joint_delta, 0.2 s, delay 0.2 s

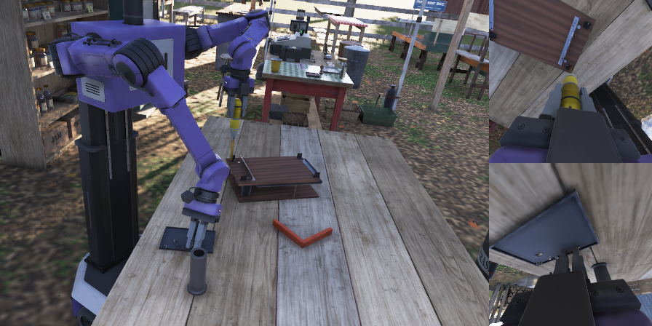R joints 104 7 23 86 -66 -60 -15, 519 -240 20, 10 -45 -89, 98 21 1, 11. L joints 123 55 64 132 -47 -94 71, 366 161 264, 0 -1 -100, -49 -87 1, 34. Torso joints 784. Base. Camera 1014 -883 685, -44 78 -45, 84 53 10

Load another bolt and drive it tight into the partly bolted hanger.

R500501499501499501500496 L501499501500501499501467 B500500500
